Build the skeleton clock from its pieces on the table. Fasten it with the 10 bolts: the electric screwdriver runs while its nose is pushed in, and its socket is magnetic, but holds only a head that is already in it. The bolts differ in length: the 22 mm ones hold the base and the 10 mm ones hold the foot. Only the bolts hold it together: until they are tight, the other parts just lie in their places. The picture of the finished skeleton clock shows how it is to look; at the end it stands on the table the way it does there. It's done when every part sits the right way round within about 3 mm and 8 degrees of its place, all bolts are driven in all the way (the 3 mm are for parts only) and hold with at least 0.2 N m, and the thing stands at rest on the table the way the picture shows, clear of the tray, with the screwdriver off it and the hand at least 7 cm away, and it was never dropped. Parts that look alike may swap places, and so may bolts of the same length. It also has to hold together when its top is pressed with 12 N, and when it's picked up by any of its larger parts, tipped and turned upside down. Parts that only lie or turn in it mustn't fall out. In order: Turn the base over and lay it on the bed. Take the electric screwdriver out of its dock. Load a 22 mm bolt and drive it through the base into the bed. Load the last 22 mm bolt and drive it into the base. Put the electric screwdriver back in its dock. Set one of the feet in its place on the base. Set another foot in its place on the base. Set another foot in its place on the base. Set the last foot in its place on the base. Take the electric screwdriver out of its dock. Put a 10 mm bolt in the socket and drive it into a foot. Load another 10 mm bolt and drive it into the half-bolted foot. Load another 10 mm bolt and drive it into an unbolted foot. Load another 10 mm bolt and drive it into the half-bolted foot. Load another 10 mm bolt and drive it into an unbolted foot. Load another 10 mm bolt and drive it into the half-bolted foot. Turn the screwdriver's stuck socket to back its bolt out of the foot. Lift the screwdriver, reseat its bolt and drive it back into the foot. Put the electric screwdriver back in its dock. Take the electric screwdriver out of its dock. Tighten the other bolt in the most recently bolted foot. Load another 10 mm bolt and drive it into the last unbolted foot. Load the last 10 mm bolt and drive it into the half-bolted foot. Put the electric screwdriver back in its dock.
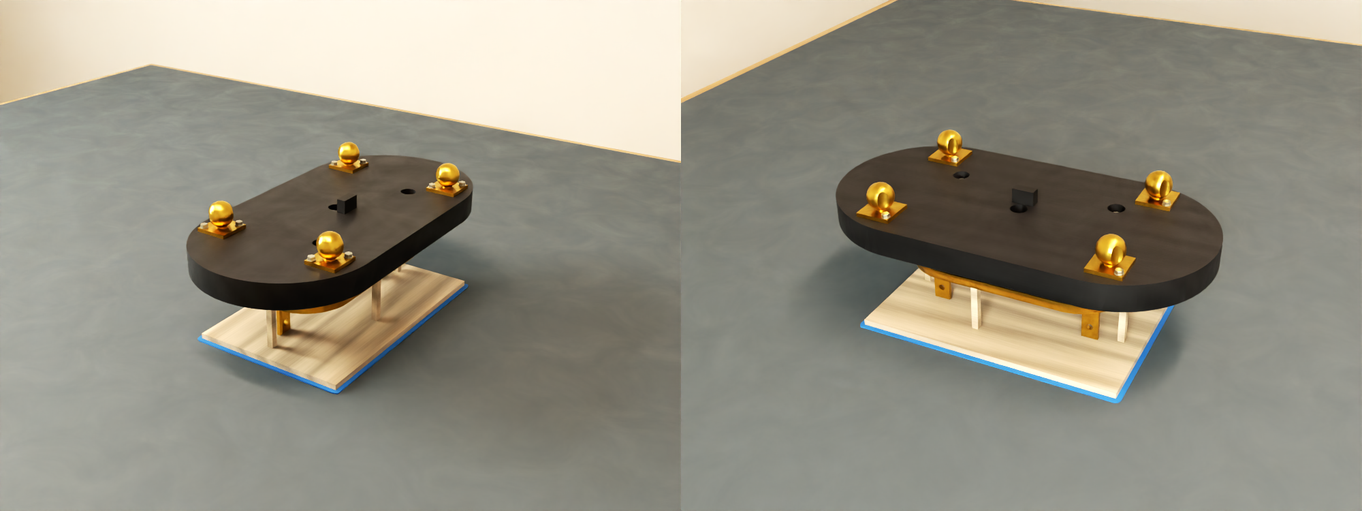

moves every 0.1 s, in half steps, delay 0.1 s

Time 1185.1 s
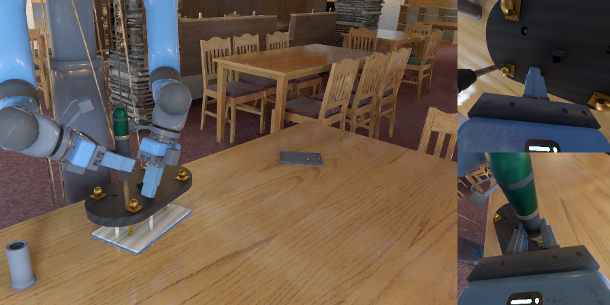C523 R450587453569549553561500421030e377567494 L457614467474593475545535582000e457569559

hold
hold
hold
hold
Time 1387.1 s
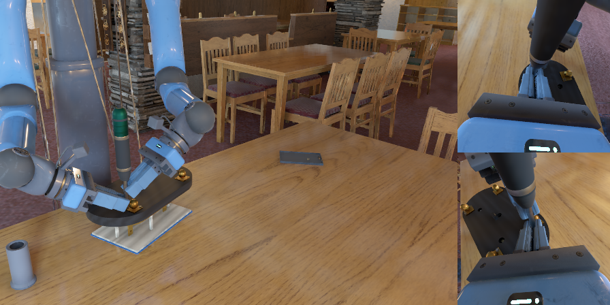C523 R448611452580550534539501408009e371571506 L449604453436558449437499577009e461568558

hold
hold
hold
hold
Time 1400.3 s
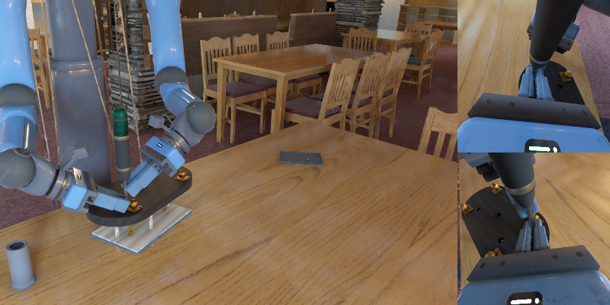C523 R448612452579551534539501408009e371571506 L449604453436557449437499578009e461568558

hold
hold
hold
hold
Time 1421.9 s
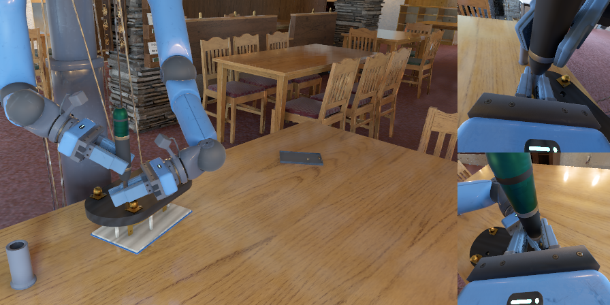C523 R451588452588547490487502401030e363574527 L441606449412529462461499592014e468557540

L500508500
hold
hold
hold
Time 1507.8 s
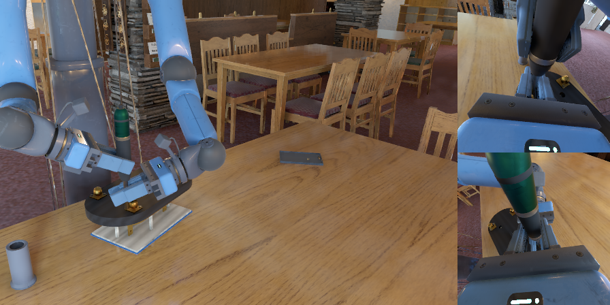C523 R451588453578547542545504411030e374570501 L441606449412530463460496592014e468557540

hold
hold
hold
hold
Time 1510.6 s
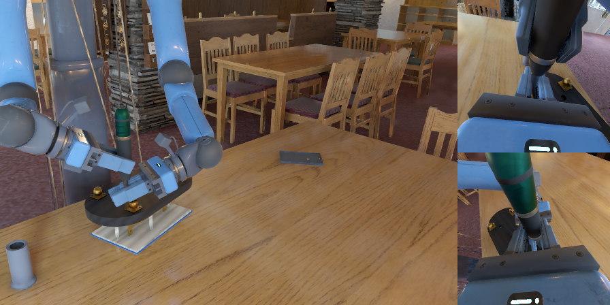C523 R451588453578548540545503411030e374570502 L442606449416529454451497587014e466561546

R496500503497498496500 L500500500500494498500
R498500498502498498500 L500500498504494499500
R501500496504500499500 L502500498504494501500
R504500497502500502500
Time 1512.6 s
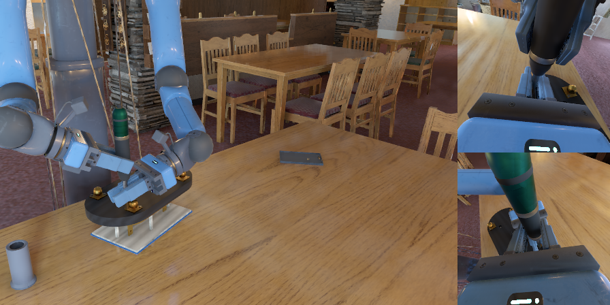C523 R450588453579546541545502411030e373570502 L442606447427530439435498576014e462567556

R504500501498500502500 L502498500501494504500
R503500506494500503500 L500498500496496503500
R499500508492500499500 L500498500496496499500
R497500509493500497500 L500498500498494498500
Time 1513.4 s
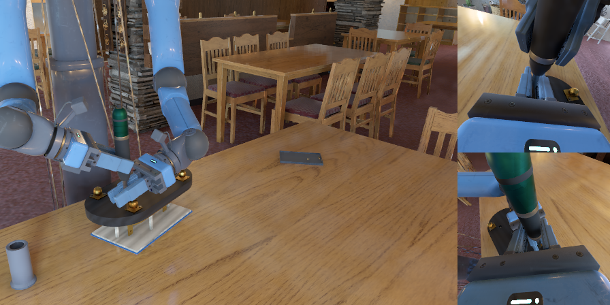C523 R450588453579546541545502411030e373570502 L443606447432530433429498571014e460569560

R504498501498500502500 L502498500501494504500
R503498506494500501500 L500496500496494503500
R499498508492500499500 L500496500496494501500
R497500509493500497500 L500496500498496498500
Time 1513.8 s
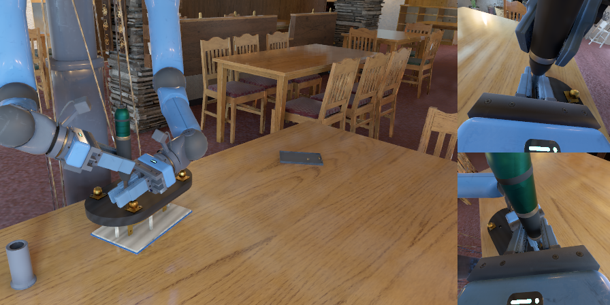C523 R451588453578548540545502411030e374570502 L443606447434528430427497568014e459569561

R496498503497498494500 L500498500502496498500
R498498498501498496500 L500498498504494499500
R499500496504498499500 L502498498504494501500
R502500498502500502500 L502498498503494504500
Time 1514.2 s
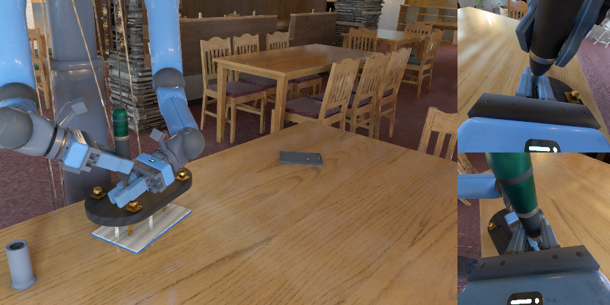C523 R450588453578546541545503411030e373570502 L443606446438530428424497565014e458570563

R502500502498500502500 L502496500499494504500
R501500506494500503500 L502496500496494503500
R499500508492500499500 L502498500496496501500
R497498507493500497500 L502498500498496498500
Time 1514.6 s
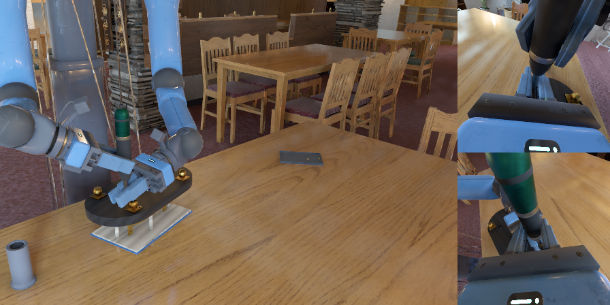C523 R451588453578548541545502411030e374570502 L444606446440528425422497562014e458570564

R496498503497498496500 L502500498502494498500
R498498498501498496500 L502500498504494499500
R499498496504498499500 L502500498504494501500
R504498497504500501500 L502500500505494503500
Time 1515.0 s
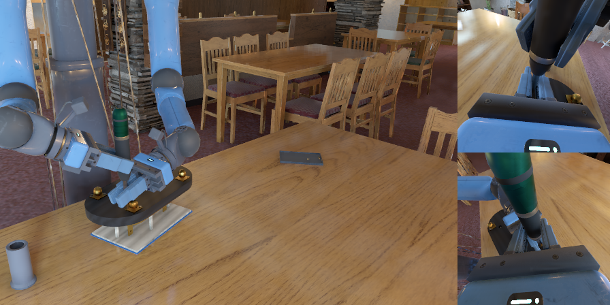C523 R450588453578547541545503411030e373570502 L444606446443530423419498559014e457571566

R504498501498500502500 L502500502501494504500
R503498506494500501500 L502498502496494503500
R499498508492500499500 L502500502496494501500
R497498509493500495500 L500500500498494498500
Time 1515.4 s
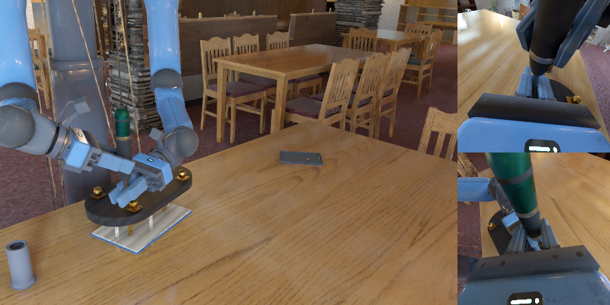C523 R451588453578548541545503411030e374570502 L444606446446528421417497556014e457571567

R496498503497500494500 L500500498502494498500
R498498498501498496500 L502500498504494499500
R502498498504498499500 L502500498505494503500
R504498497504500501500 L502500498505496503500
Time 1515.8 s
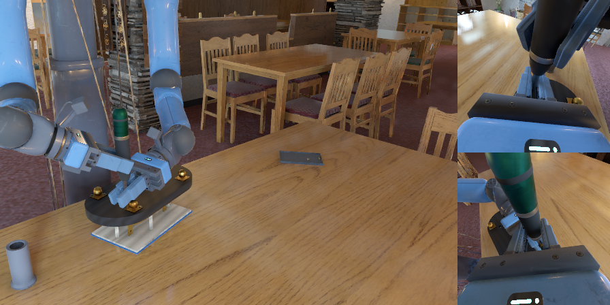C523 R450588453578547541545503411030e373570502 L444606445450530419415498552014e456572569

R504500501498500502500 L502500500501496504500
R503500506494500501500 L502498500498494502500
R499498508491500497500 L500498500496494501500
R497498507 L500500500498494498500
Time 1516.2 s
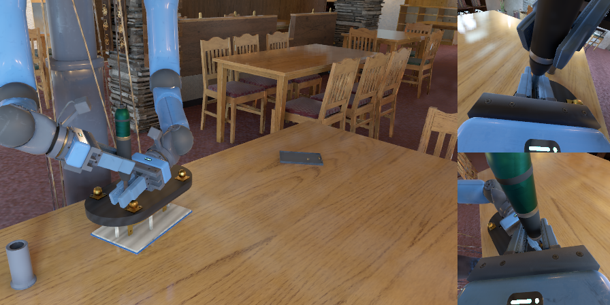C523 R451588453578548540545503411030e374570502 L445606445452528417413497549014e455572570

R496500503497498494500 L500500500502494500500
R498500498501498496500 L502500498504496499500
R499500496504498499500 L502500498504496501500
R503500495504500501500 L502500500505494503500
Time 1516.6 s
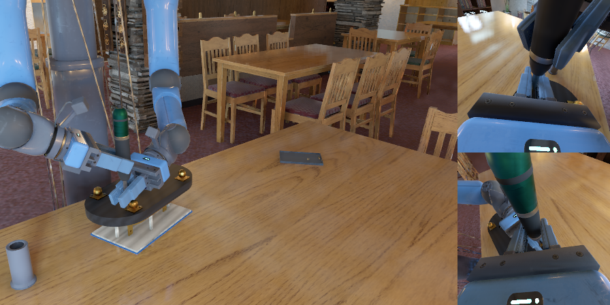C523 R450588453578546541545503411030e373570502 L445606445456530415411498546014e455572571

R504500501500500502500 L502500500501494504500
R503500504
L500500500500498502500
R498500502
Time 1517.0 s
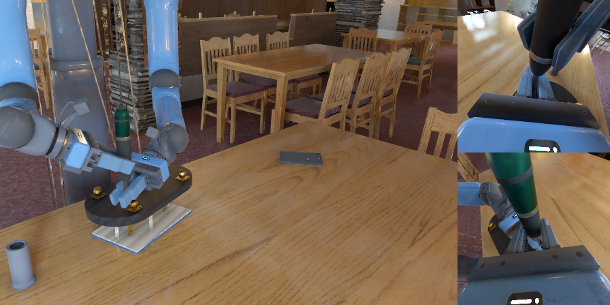C523 R451588453578547541545504411030e374569501 L445606445458529414410496543014e454572572

hold
R500500502502500498500
L500500500502500502500
hold
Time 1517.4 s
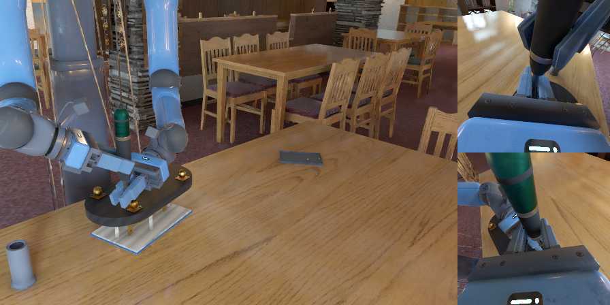C523 R451588452578547541545504411030e374570501 L445606445459530414409496542014e454572572

R500500502
hold
hold
hold
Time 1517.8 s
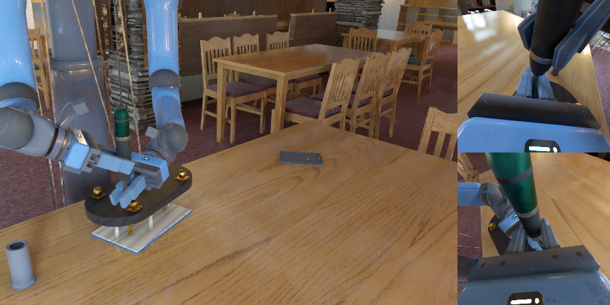C523 R451588452578547541545504411030e374570501 L445606445459530414409496542014e454572572

hold
hold
hold
hold
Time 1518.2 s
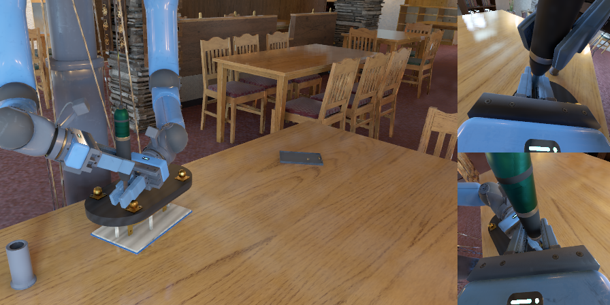C523 R451588452578547542545504411030e374570501 L445606445459530414409496542014e454572572

hold
hold
hold
hold
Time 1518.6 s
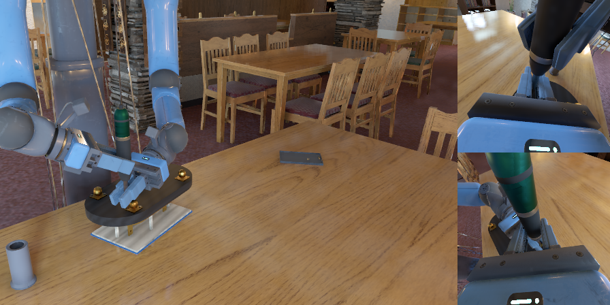C523 R451588452578547542545504411030e374570501 L445606445459530414409496542014e454572572

hold
hold
hold
hold
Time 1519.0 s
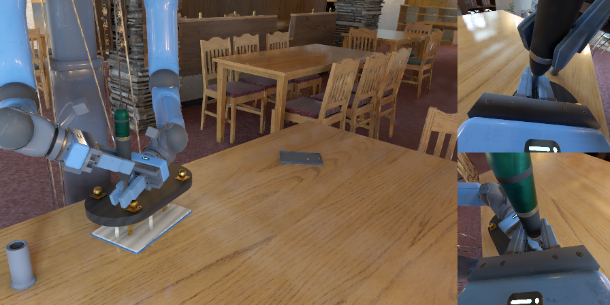C523 R451588453578546542545504411030e374570501 L445606445459530414409496542014e454572572

hold
hold
hold
hold
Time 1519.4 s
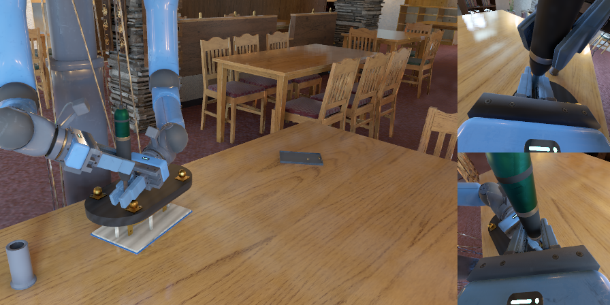C523 R451588453578546542545504411030e374570501 L445606445459530414409496542014e454572572

hold
hold
hold
hold
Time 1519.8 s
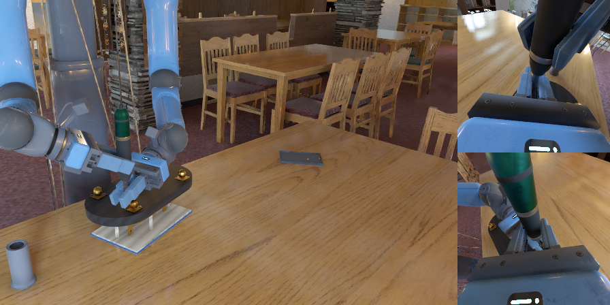C523 R451588453578546542545504411030e374570501 L445606445459530414409496542014e454572572

hold
hold
hold
hold
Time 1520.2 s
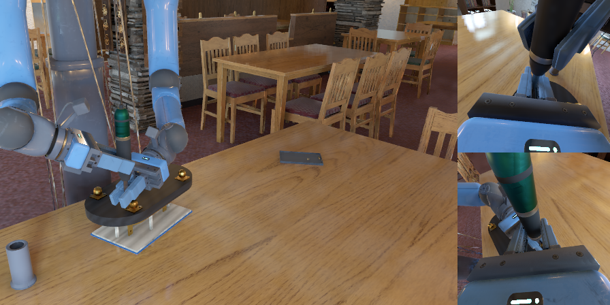C523 R451588453578546542545504411030e374570501 L445606445459530414409496542014e454572572

hold
hold
hold
L500500500500500502514
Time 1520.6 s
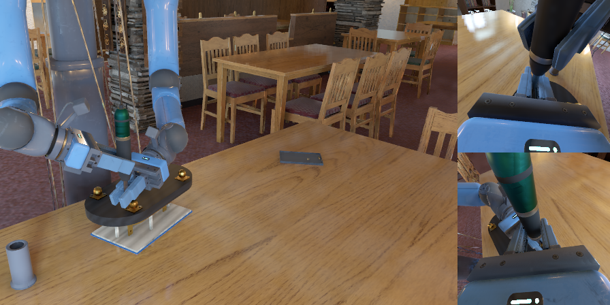C523 R451588453578546542545504411030e374570501 L445606445459530414409496542014e454572572

L498500500500500502505
hold
hold
L500500500
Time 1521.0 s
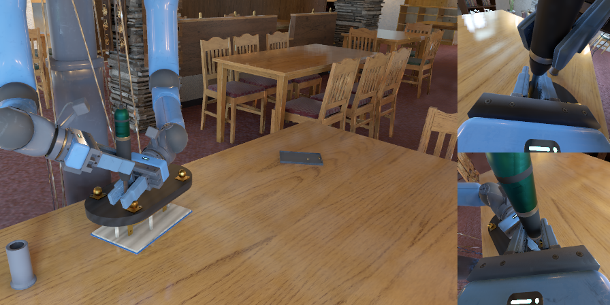C523 R451588453578546542545504411030e374570501 L445606445459530414409496542028e454572572

L500500500500500500500
hold
L498498502500510500500
L495498505500522500500
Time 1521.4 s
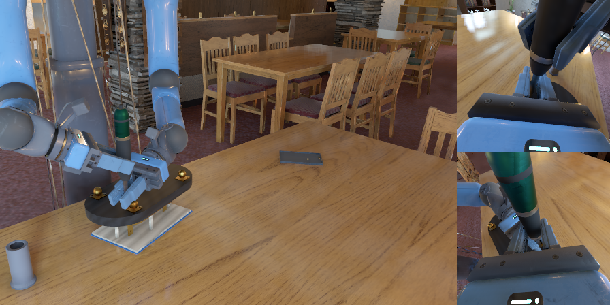C523 R451588453578546542545504411030e374570501 L445606445458530414410496543019e454572572

L493500505500530500500
L491500505500532500500
L493498505500532500500
L493498507500532500500
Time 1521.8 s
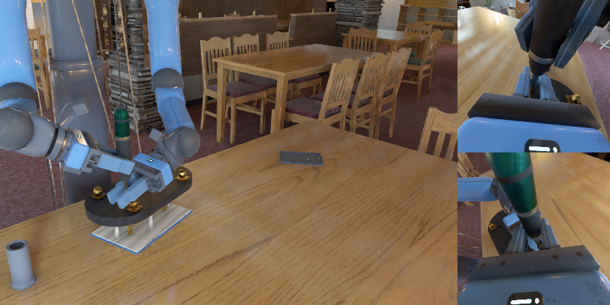C523 R451588453578546542545504411030e374570501 L443606446440530426421496562019e457571565

L493500509500534500500
L495502509500534500500
L495500507500532500500
L495498509502532500500
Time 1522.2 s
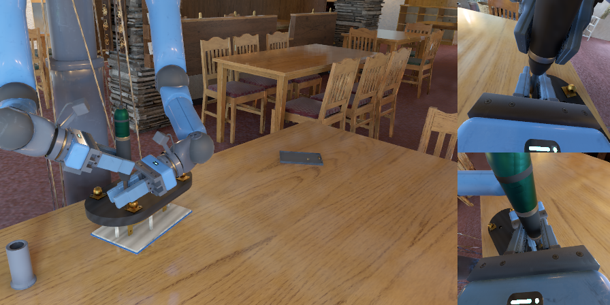C523 R451588453578546542545504411030e374570501 L442606447424529442439496579019e462567555

L497498509502532498500
L497500509500532498500
L497500507500522500500
hold
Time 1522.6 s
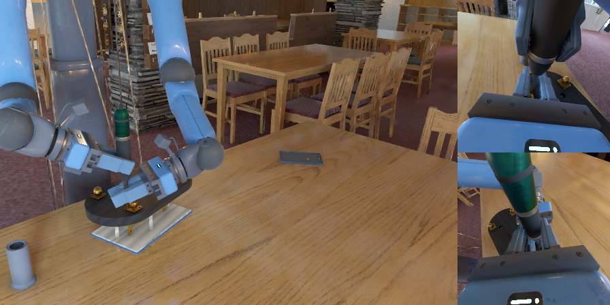C523 R451588452578546542545504411030e374570501 L441606449413530461459497591019e467559542

hold
L498498502500500500481
hold
hold
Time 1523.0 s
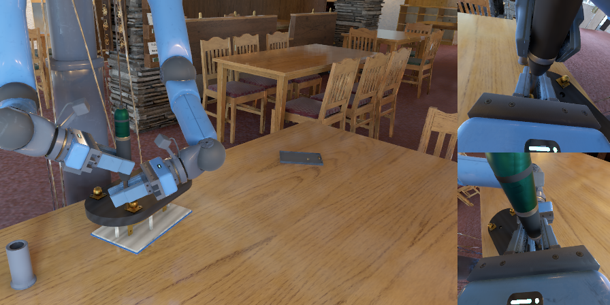C523 R451588453578546542545504411030e374570501 L441606449412530463460497592018e468558540

hold
hold
hold
hold
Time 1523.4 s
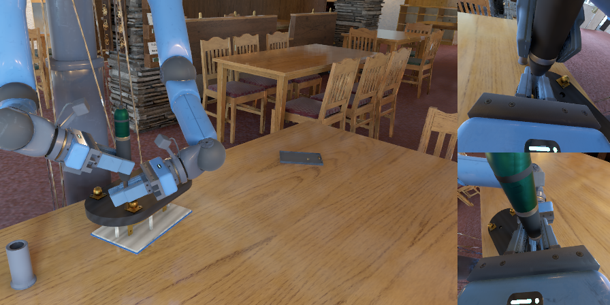C523 R451588453578546542545504411030e374570501 L441606449412530463460496592014e468558540

hold
hold
hold
hold
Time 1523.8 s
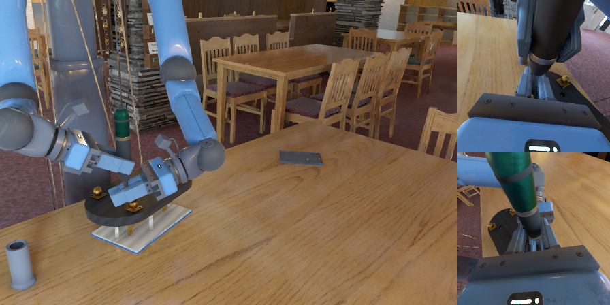C523 R451588453578546542545504411030e374570501 L441606449412530463460496592014e468558540

hold
hold
hold
hold
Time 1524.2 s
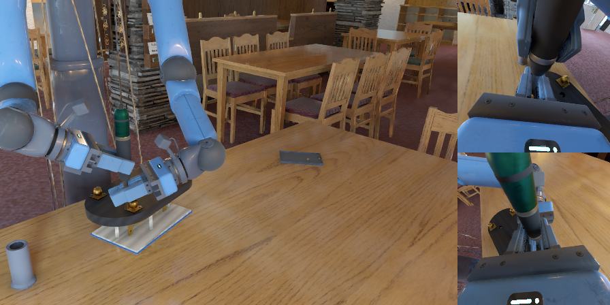C523 R451588453578546542545504411030e374570501 L441606449412530463460496592014e468558540

hold
hold
hold
hold
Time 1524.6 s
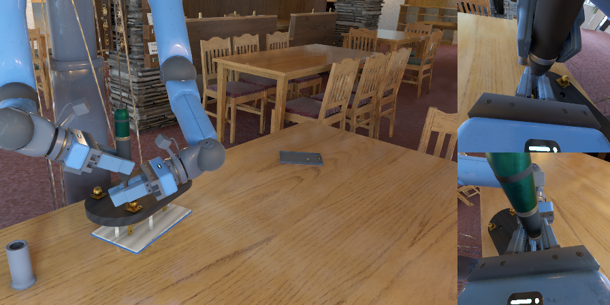C523 R451588453578546542545504411030e374570501 L441606449412529463460496592014e468558540

hold
hold
R500498502498500502500 L500500502500498500500
R501498504 L500500500498496500500
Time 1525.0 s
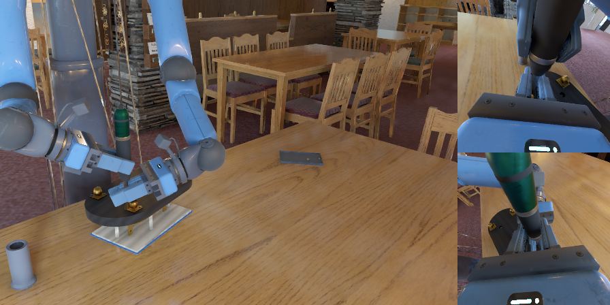C523 R451588453578546542545504411030e374570501 L441606449412530463460496592014e468558540

R501498506494500503500 L500500500496494501500
R499498508492500501500 L500498500496494501500
R497498509494500499500 L500498500498494498500
R497498507493498497500 L500498500498494498500
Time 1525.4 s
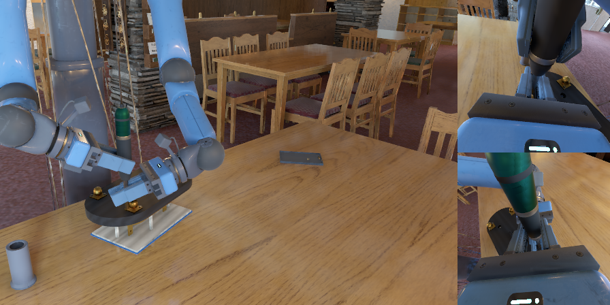C523 R451588453578548540545501410030e373570503 L441606449414529459457498590014e467559543

R496498503497498496500 L500498500500494500500
R498498500500498498500 L500498500502494500500
R500498498502498498500 L502498500502496500500
R499498496504500499500 L502500500502496502500
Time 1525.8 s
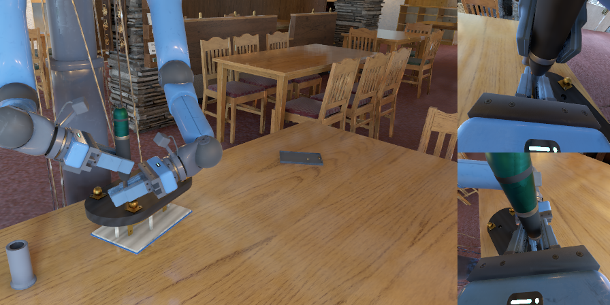C523 R450588453578547541545502411030e373570503 L441606449416530456453498588014e466561545

R499498496504500501500 L502500500502494502500
R502498498 L502500500500494502500
R502500500498500502500 L502500502498494502500
R502500502496500503500 L502498502498494502500
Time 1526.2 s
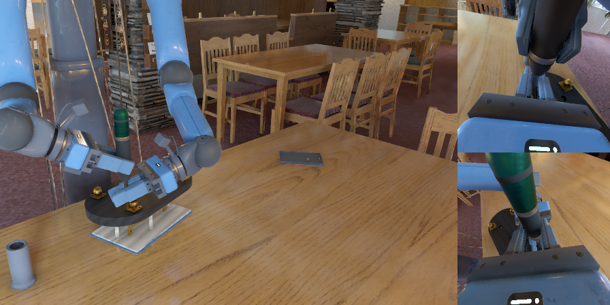C523 R451588452578547542546504411030e374569501 L442606448417530453450496586014e466562546

R503500504494500501500 L500498502496494501500
R501500506492500499500 L500498502496494499500
R499498506492500499500 L500498502496494499500
R497498505493500497500 L500498502498494498500
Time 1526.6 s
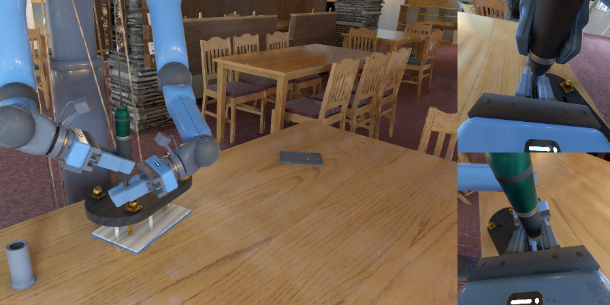C523 R451588453578548541545502411030e374570502 L442606448419529449446498584014e465564549

R496498503495500497500 L500498500
R496498501499500496500 L500498498502496500500
R497498496502500498500 L502498498504494499500
R499498496504498499500 L502498498502494502500
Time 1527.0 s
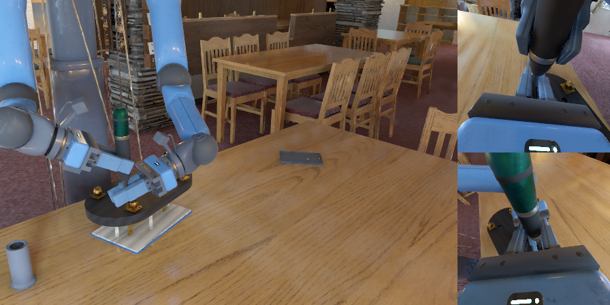C523 R450588453579546541545502411030e373570503 L442606448421530446443498582014e464565551

R501498496 L502498498502494502500
R504498497500500502500 L502498498500494502500
R504498501 L502498500498494502500
R503498504496502503500 L502496500498494502500
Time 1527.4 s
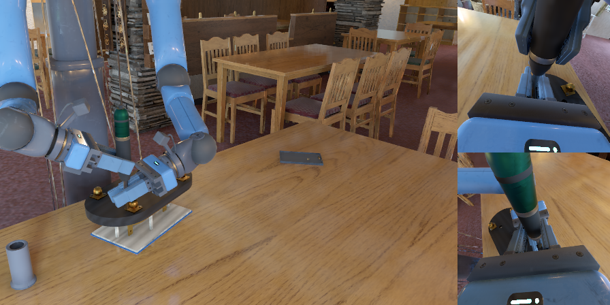C523 R451588452578547542546504411030e374569501 L442606447423530444440496580014e463565553

R501498506494500501500 L502496500496494501500
R499498508492500499500 L502496500496494499500
R497498509491500497500 L502498500496494499500
R497498507493500497500 L500498498498494498500
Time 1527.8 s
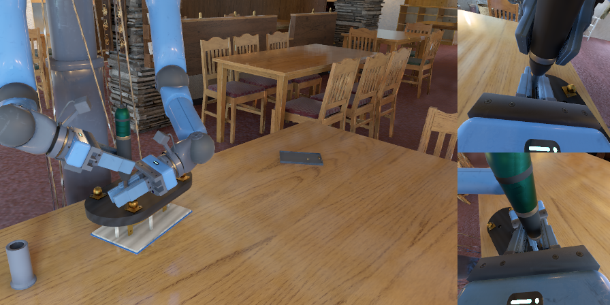C523 R451588453578548540545502411030e374570502 L442606447425528440437498577014e462567555

R496498503497498496500 L500498498500494498500
R498498500499498496500 L502498498502496500500
R498496498502498498500 L502498498504496499500
R500498498504498499500 L502500500504494501500
